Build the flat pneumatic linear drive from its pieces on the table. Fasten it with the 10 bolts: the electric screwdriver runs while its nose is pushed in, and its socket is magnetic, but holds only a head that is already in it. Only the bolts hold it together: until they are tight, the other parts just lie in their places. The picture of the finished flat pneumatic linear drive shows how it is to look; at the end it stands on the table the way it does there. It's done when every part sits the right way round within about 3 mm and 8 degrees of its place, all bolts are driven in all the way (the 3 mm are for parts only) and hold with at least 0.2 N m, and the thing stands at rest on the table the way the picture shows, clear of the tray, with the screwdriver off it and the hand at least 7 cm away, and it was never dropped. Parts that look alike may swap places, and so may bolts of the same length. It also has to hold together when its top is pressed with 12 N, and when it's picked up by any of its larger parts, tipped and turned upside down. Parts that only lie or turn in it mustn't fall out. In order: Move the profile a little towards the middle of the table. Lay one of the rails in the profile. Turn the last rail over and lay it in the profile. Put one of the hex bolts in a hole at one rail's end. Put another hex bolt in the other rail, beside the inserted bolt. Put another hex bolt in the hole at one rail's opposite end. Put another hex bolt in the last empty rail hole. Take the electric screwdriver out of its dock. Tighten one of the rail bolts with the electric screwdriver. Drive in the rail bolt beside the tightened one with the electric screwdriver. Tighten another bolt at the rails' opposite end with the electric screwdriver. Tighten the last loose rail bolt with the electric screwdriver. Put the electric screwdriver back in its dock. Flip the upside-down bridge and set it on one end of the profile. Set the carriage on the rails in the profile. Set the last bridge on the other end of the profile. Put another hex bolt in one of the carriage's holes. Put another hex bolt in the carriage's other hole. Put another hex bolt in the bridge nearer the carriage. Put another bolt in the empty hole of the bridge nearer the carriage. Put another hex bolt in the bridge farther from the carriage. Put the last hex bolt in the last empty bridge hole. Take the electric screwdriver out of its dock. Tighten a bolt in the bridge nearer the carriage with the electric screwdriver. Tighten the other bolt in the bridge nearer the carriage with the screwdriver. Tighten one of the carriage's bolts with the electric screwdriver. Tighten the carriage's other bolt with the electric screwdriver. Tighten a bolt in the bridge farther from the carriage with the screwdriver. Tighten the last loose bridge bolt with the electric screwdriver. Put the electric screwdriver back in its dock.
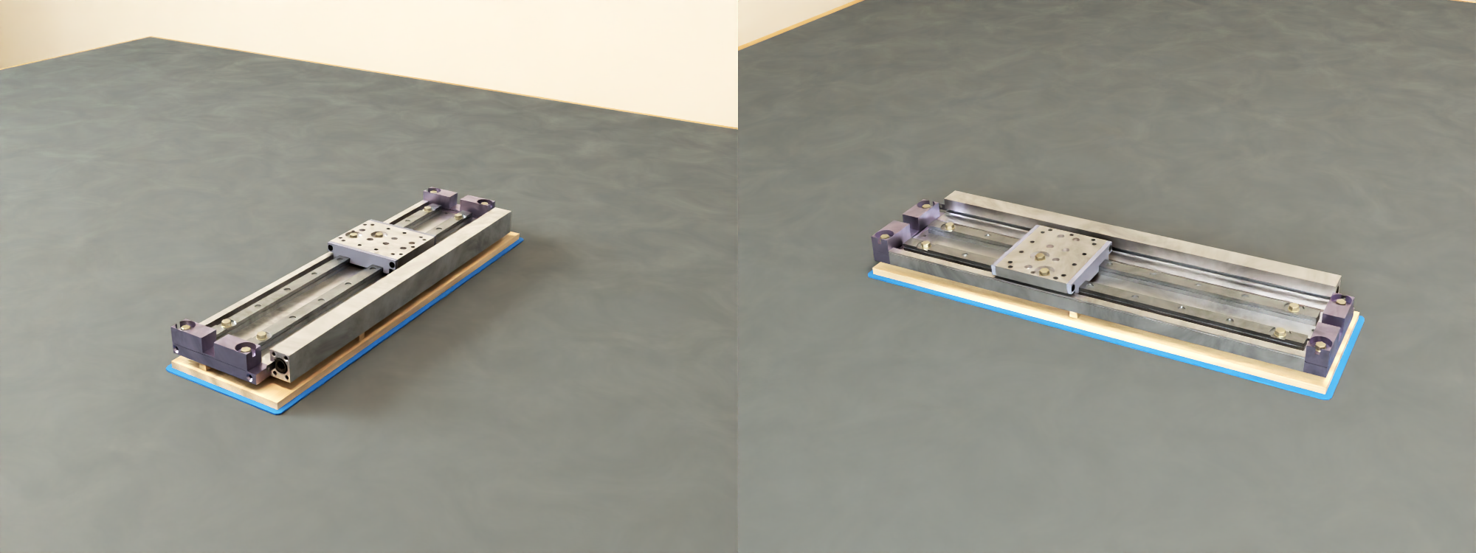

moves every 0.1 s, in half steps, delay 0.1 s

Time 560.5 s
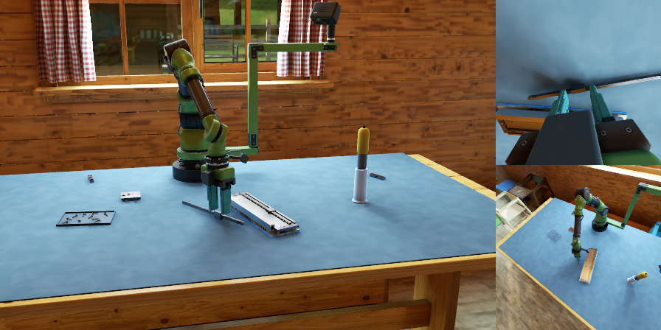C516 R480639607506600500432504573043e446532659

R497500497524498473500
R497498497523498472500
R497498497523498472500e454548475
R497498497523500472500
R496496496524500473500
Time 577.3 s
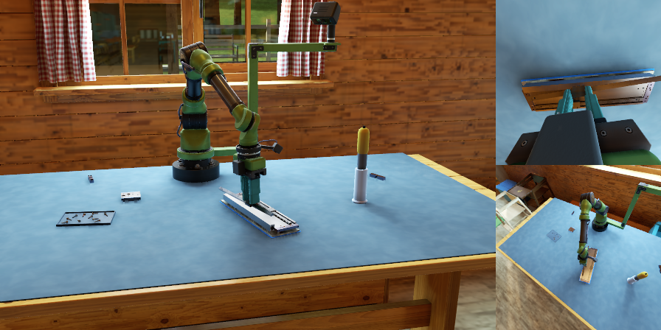C516 R503630604502600500446501584026e460533658

R521498499483506534500
R524498499483506534500
R524500499485506531500
R523504500487504530500
R517510503488504522500
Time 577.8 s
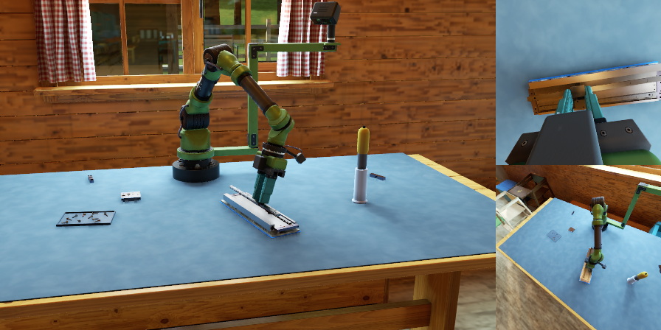C516 R509630604472595484451500587026e478535661

R510516504491502514500
R504512501496500507500
R500504500500500503500
hold
hold
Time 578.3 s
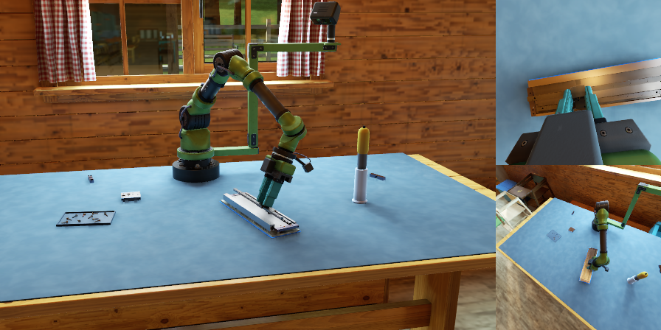C516 R511632604463591480452500588026e486538662

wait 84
R500500500
R499508501499500501500
R499518501e500510492
R499520501500500503500
R499516499
